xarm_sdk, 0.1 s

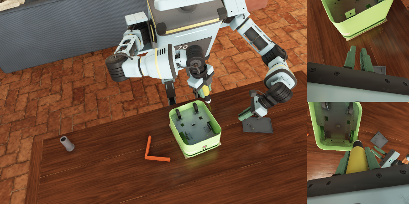R 468 -43 1088, 4 23 -97, -50 84 18, 36. L 534 122 911, -14 -65 -75, -84 48 -26, 14. Base. Camera 1095 -323 1862, -64 5 -77, 23 97 -13
right.set_servo_cartesian([468.2, -43.5, 1087.7, 169.6, 8.5, -150.7])
right.set_gripper_position(276)
left.set_servo_cartesian([534.5, 122.3, 910.8, -160.8, -37.5, -131.5])
left.set_gripper_position(106)
base.move(0.0, 0.0, 0.0)

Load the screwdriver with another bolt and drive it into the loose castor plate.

right.set_servo_cartesian([428.4, -61.0, 1100.1, 177.7, 1.0, -150.0])
right.set_gripper_position(198)
left.set_servo_cartesian([528.9, 129.8, 904.3, -154.7, -29.1, -147.4])
base.move(0.0, -0.1, 0.0)
